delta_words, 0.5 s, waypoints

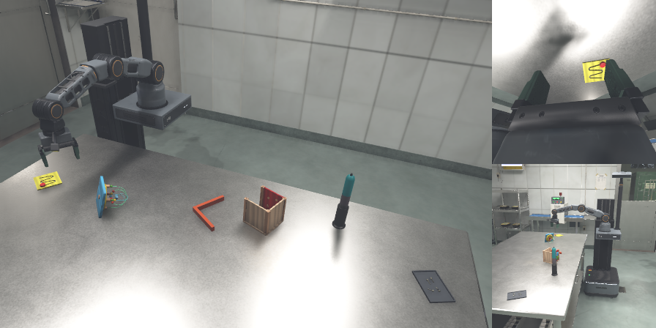R -635 717 1099, 2 100 -3, -82 0 -57, 94. Base. Camera 872, 3 54 84, 100 -5 0

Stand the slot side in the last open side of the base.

R right 0 close 1 B483500500
